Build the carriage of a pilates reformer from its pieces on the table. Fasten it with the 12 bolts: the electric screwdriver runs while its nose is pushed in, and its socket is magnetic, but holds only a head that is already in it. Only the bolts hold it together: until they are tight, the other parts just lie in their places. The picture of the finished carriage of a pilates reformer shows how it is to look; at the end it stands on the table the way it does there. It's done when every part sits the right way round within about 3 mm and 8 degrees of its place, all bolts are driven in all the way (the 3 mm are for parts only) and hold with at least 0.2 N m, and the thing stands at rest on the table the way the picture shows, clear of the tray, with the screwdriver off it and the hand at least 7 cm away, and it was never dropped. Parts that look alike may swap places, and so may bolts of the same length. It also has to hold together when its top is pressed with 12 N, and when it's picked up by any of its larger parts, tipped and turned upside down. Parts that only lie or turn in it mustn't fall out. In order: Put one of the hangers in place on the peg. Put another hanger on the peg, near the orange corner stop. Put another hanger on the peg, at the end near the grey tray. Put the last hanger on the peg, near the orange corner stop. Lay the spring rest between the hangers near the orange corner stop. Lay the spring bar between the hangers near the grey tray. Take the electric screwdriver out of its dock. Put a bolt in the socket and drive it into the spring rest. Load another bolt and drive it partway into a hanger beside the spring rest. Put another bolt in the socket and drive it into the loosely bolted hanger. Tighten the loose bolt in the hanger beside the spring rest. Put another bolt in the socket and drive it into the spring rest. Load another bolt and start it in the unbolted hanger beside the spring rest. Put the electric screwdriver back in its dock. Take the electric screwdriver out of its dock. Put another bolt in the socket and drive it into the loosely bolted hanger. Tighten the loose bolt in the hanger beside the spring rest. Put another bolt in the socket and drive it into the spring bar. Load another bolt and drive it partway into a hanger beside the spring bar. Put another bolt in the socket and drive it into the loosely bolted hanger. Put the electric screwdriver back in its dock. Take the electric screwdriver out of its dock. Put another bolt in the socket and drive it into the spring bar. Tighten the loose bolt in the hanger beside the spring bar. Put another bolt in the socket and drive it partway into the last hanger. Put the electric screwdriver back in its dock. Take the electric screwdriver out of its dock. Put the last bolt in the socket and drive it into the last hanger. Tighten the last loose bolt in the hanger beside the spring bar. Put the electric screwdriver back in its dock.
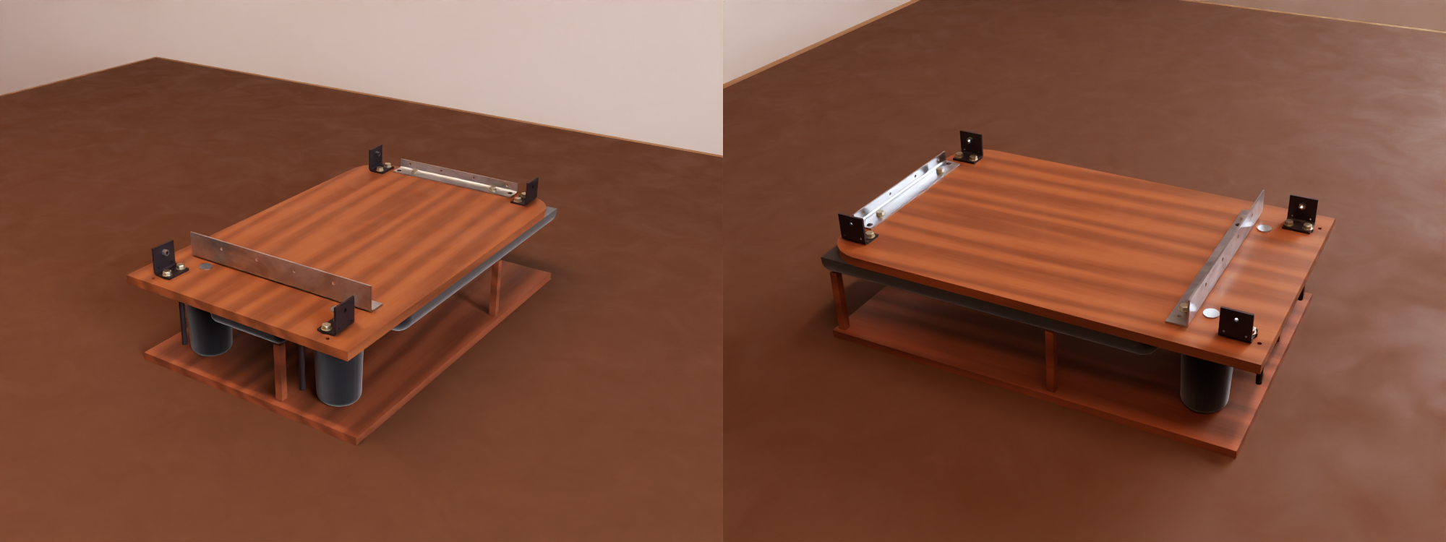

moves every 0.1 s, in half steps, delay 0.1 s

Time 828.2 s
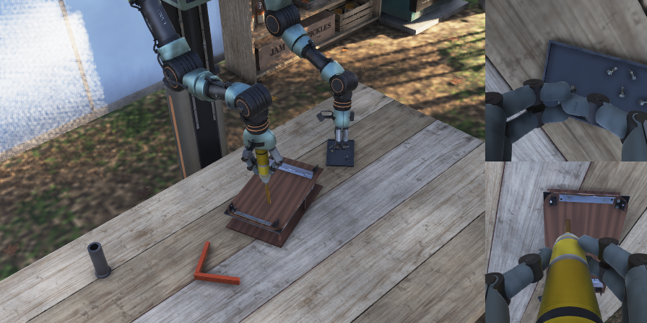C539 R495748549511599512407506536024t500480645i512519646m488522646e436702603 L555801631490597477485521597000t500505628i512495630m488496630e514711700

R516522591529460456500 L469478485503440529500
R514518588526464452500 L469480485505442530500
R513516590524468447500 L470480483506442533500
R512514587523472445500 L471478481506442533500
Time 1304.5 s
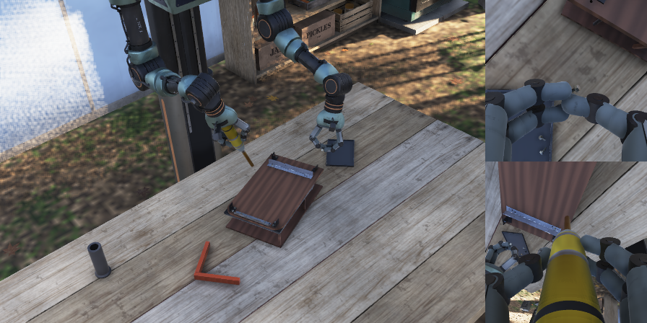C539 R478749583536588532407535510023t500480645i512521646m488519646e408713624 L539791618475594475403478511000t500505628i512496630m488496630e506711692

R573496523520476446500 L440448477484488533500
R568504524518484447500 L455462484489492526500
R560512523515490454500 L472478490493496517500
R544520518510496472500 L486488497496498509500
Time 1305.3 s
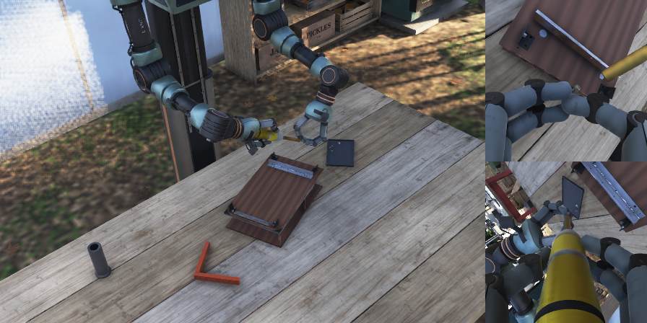C539 R499753590564556553432573504023t500480645i512521646m488519646e412712621 L527781613457583464410457507000t500505628i512496630m488496630e503712694

hold
hold
hold
hold
hold
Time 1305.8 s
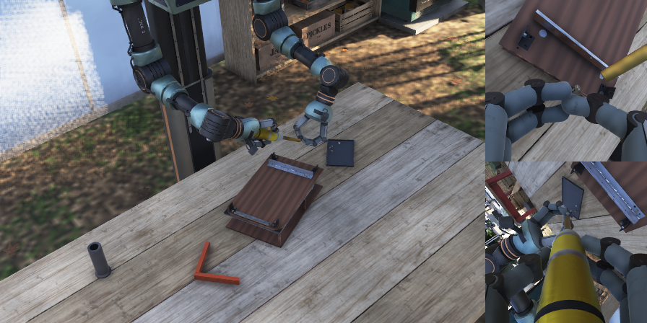C539 R499753590564556552432573504023t500480645i512521646m488519646e412712621 L527781613457583464410457507000t500505628i512496630m488496630e504712694

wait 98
Ri500479492
R501500503
R505506504
R508510506
R510510508
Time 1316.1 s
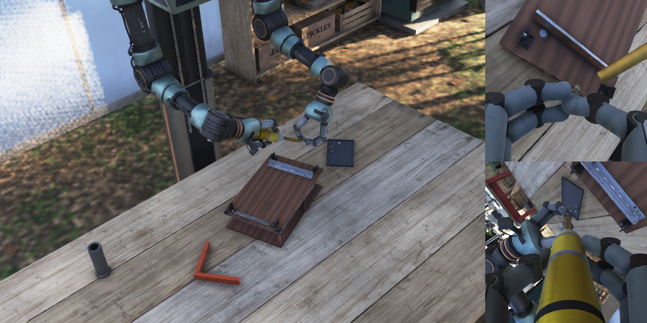C539 R500754591564556552432573504023t500480645i512521646m488519646e413712621 L527781613457583464410457507000t500505628i512496630m488496630e504712694

R508506508
R504502506 L499496502
R500500504
R498500504
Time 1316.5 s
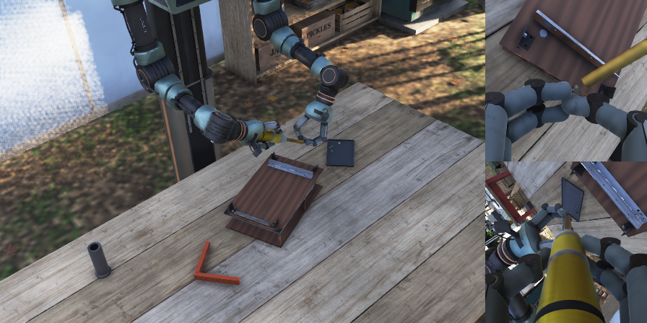C539 R502756592564556553432573504023t500480645i512521646m488519646e414712622 L527781613457583464410457507000t500505628i512496630m488496630e504712694

hold
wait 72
R499496502
R499494502
R501494503
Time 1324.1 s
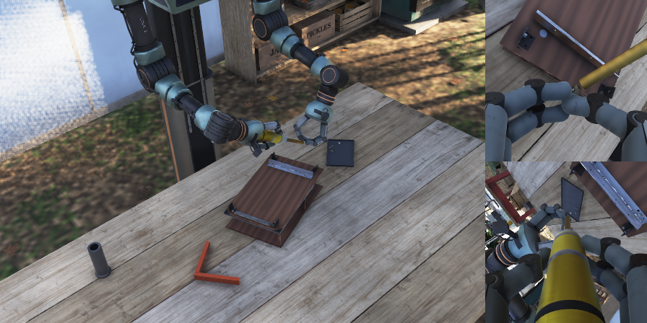C539 R502756592564556553432573504023t500480645i512521646m488519646e414712622 L527781613457583464410457507000t500505628i512496630m488496630e504712694

hold
R499498502
R500500504
R500500504494492493500
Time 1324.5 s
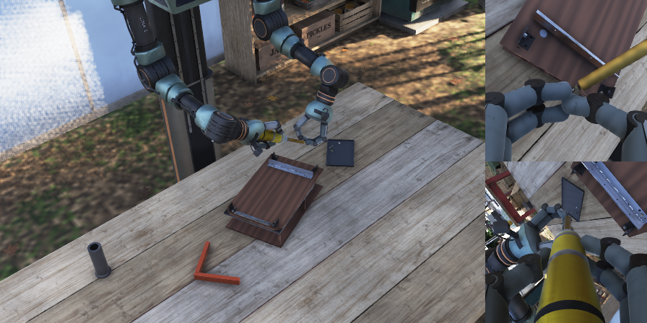C539 R502756592564556552432573504023t500480645i512521646m488519646e415712622 L527781613457583464410457507000t500505628i512496630m488496630e504712694

R500500504484484487500
R500500504479482483500 L497498501
R500500504479480483500
R500500504479480483500
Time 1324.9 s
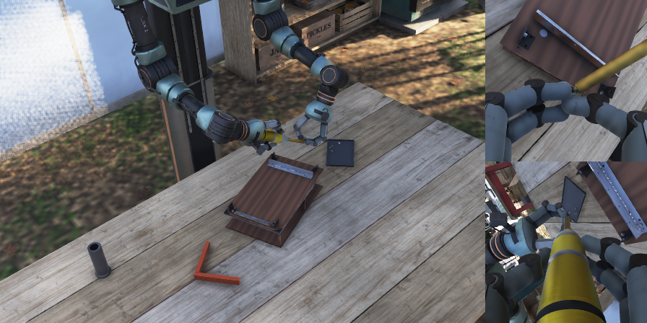C539 R502757593564556553440579488023t500480644i512521646m488519646e415712622 L527781613457583464410457507000t500505628i512496630m488496630e504712694

R500500504479480483500
R500500506477480482500
R500500506477480482500
R500502504479480483500
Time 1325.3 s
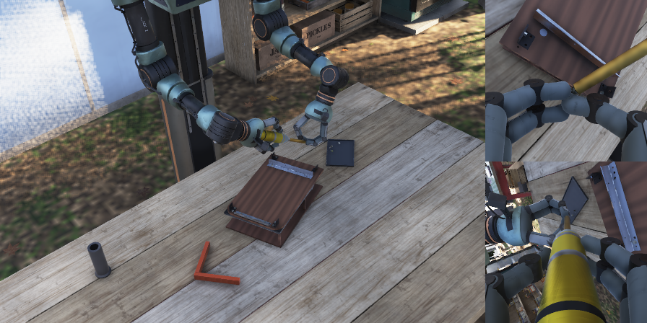C539 R503757593563556553455583466023t500480644i512522646m488519646e415712623 L527781614457583464410457507000t500505628i512496630m488496630e504712694

R500502504478482485500
R500500504492494494500
R500498504511510509500
R501498503521520517500
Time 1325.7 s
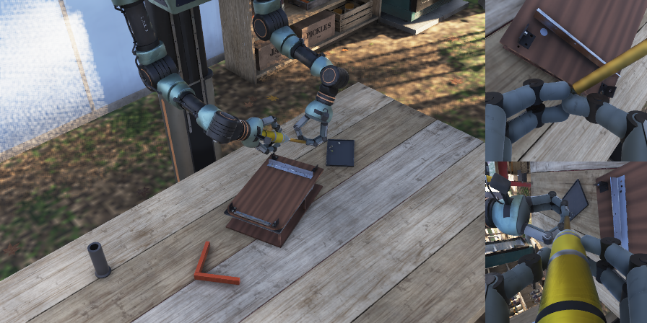C539 R503757594563557553464582456023t500480644i512522646m488519646e416712623 L527781614457583464410457507000t500505629i512495630m488496630e504712694

R501498503524522521500
R500498504526522521500
R500498504526524521500
R501500503526524521500
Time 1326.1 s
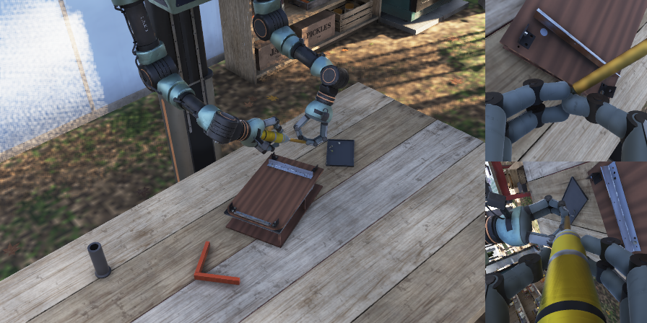C539 R503757593563556553446581478023t500480644i512522646m488519646e416712623 L527781614457583464410457507000t500505629i512495630m488496630e504712694

R501500503525522519500
R501498503525522519500
R501496503524522521500
R501496503525522519500
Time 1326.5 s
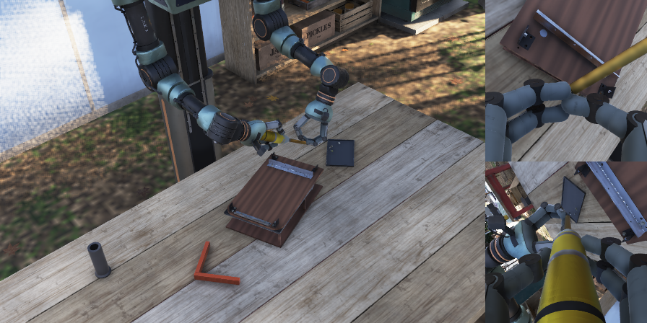C539 R503757593564556553432574503023t500480644i512522646m488519646e416712623 L527781613457583464410457507000t500505628i512496630m488496630e504712694

R500496504525522519500 L497498501
R498498504525522519500 L497500501
R499498502527522520500 L497498501
R499498502527524520500
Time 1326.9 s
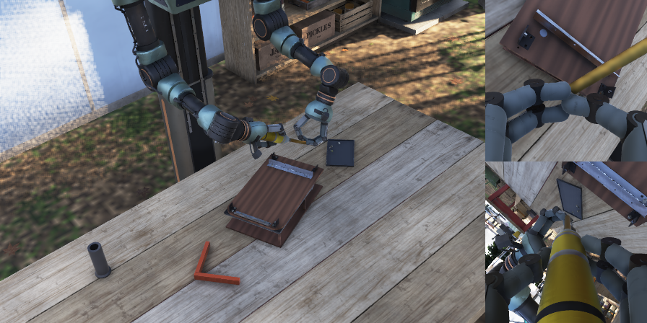C539 R504757593564556552426563524023t500480644i512522646m488519646e416712623 L527781613457583464410457507000t500505628i512496630m488496630e504712694

R499496502525522519500
R501496503525522519500
R501496503525522519500
R499496502518516514500
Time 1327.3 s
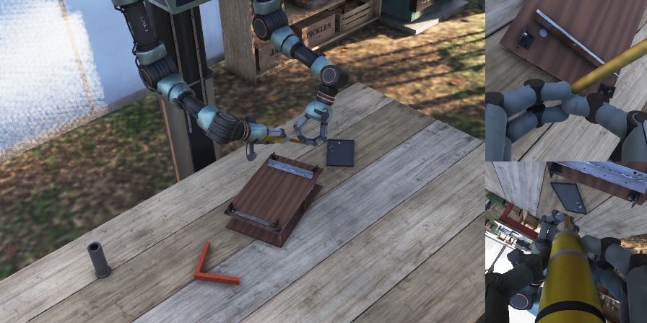C539 R504757593565556552424542550023t500480644i512522646m488519646e416712623 L527781613457583464410457507000t500505628i512496630m488496630e504712694

R497496501
R493492497493494495500
R488488493485484485500
R484484491480480481500
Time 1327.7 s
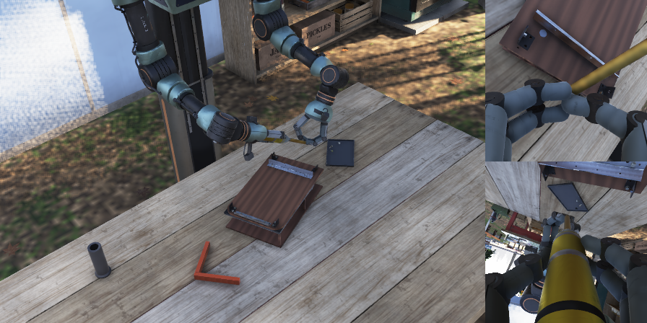C539 R503757592564556552424540551023t500480644i512522647m488519646e415712622 L527781613457583464410456507000t500505628i512497629m488496630e503712694

R484484491478480480500
R484486491475480481500 L499500502
R486486492477480482500
R491488496484484487500
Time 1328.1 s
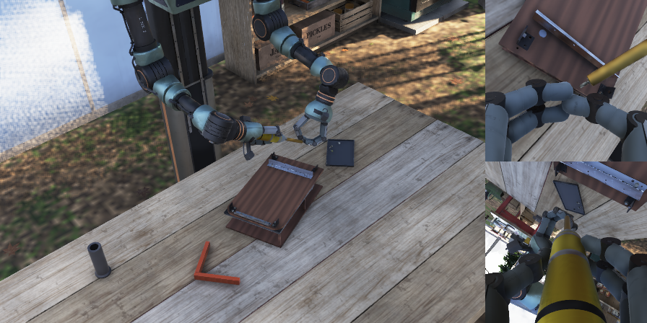C539 R500754590564556552424556534023t500480644i512522647m488519646e413712621 L527781613457583464410457507000t500505628i512497629m488496630e504712694

hold
R497498501498500499500
R497498501
hold
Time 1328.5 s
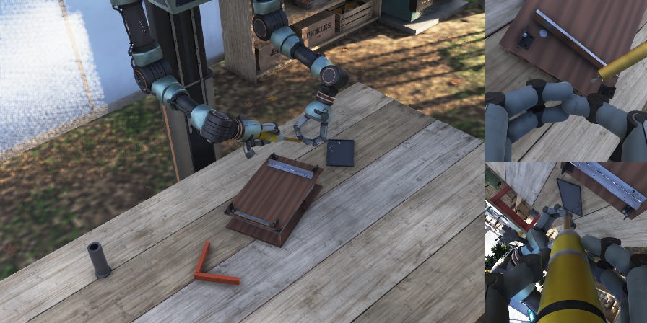C539 R499753590564556553426563524023t500480644i512522647m488519646e412712621 L527781613457583464410457507000t500505628i512497629m488496630e504712694

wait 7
L497498501
hold
hold
hold
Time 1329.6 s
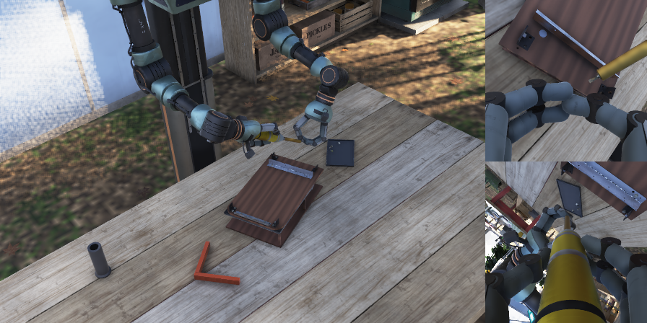C539 R499753590564556552426562524023t500480644i512522647m488519646e412712621 L527781613457583464410457507000t500505628i512497629m488496630e503712694

hold
hold
hold
hold
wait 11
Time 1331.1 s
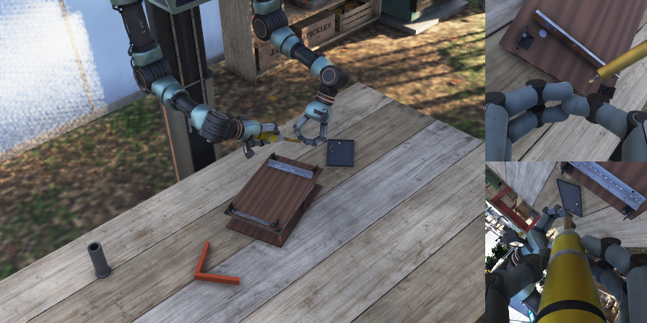C539 R499753590564556552426562524023t500480644i512522647m488519646e412712621 L527781613457583464410457507000t500505628i512497629m488496630e503712694

hold
hold
hold
hold
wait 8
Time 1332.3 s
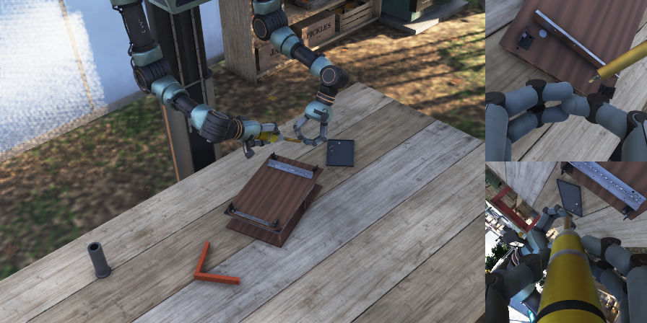C539 R499753590564556552426562524023t500480644i512522647m488519646e412712621 L527781613457583464410457507000t500505628i512497629m488496630e503712694

hold
hold
hold
hold
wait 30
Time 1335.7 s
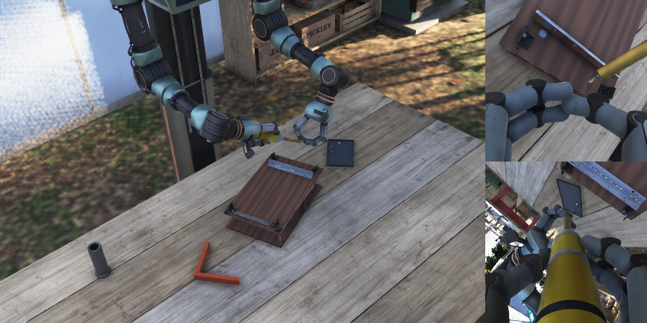C539 R499753590564556552426562524023t500480644i512522647m488519646e412712621 L527781613457583464410457507000t500505628i512497629m488496630e503712694

hold
hold
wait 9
R496494500
R488484493498500506500
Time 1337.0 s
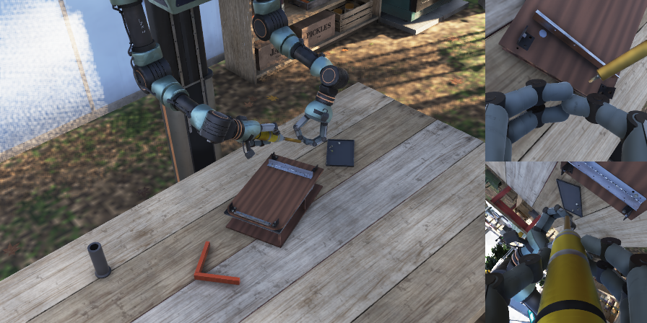C539 R499753590564556552426562524023t500480644i512522647m488519646e412712621 L527781613457583464410457507000t500505628i512497629m488496630e503712694

R476476484495502511500
R455476468491504522500
R434482455489506532500
R421488446485508537500
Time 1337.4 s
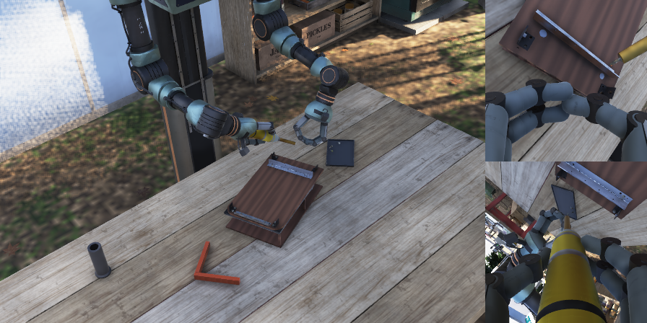C539 R492750584557566548419553523023t500480644i512522647m488519646e407712617 L527781613457583464410457507000t500505628i512497629m488496630e503712694

R420492443485510537500
R420492441485514537500
R422492442483516536500
R420488441480516537500
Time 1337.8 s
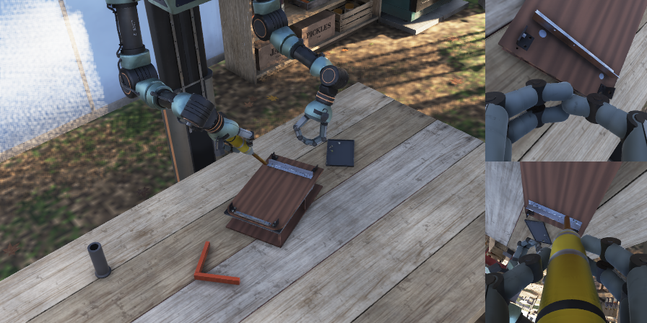C539 R474749571540585535409532526023t500480644i512522647m488519646e399711611 L527781613457583464410457507000t500505628i512497629m488496630e503712694

R422486442481518535500
R422484442480520533500
R421484444478522532500
R424486447479522530500
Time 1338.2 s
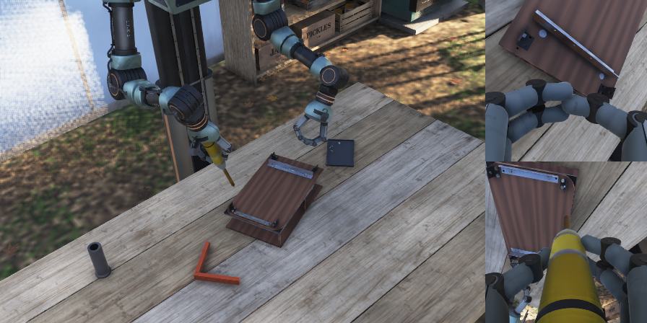C539 R456747557519597517408512537023t500480644i512522647m488519646e392708605 L527781613457583464410457507000t500505628i512497629m488496630e503712694

R433490453480522528500
R452498465483516521500
R471506481490510513500
R486504492
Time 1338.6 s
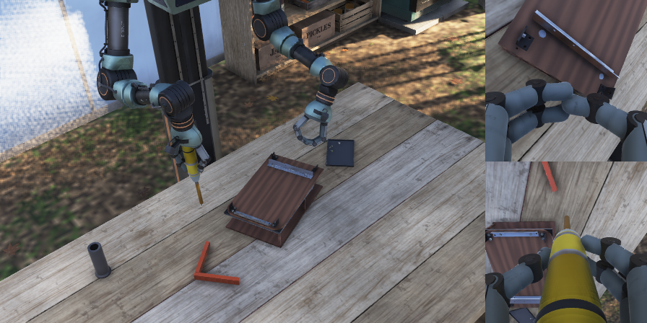C539 R443747548503600503413501549023t500480644i512522647m488519646e388707603 L527781613457583464410457507000t500505628i512497629m488496630e503712694

hold
R501496503498500499500
hold
hold
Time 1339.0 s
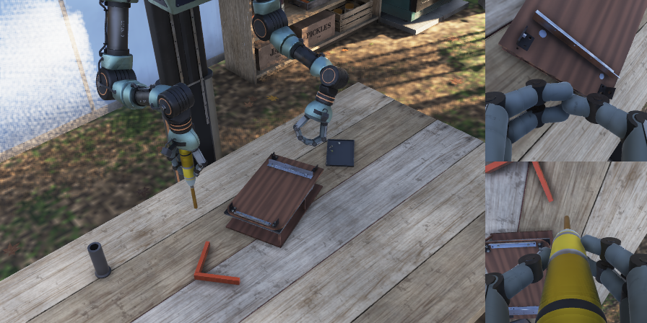C539 R442747547502600501413501550023t500480644i512522647m488519646e388707603 L527781613457583464410457507000t500505628i512497629m488496630e503712694

hold
hold
hold
B499502500
B498510500
